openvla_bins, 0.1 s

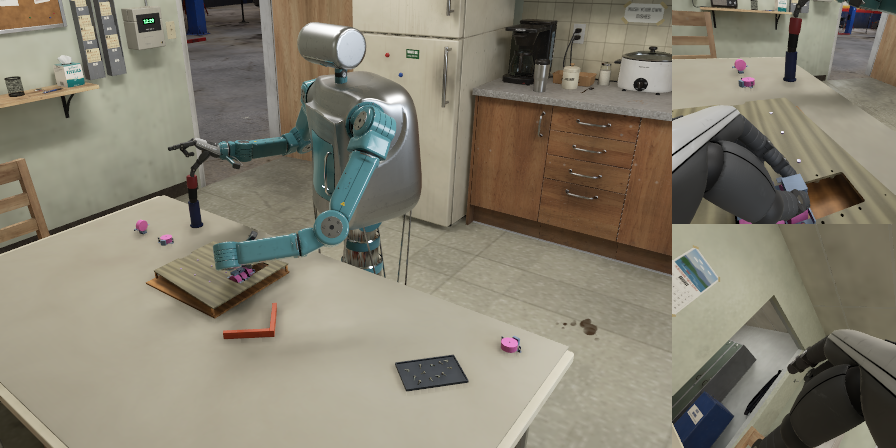R -536 -218 1994, -81 59 -7, -47 -71 -52, 74, tips 15 -15 120, 15 105 124, 6 44 74. L -274 119 1711, 44 40 81, 78 28 -56, 6, tips 16 -31 124, 16 -59 126, 7 -44 66. Base. Camera 899, -3 -90 -43

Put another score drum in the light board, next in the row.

128 128 128 128 128 128 200 128 128 128 128 128 128 128 128 128 128 129 128 128 128 128 0 128 128 128 128 128 128 128 128 128 128 128 128
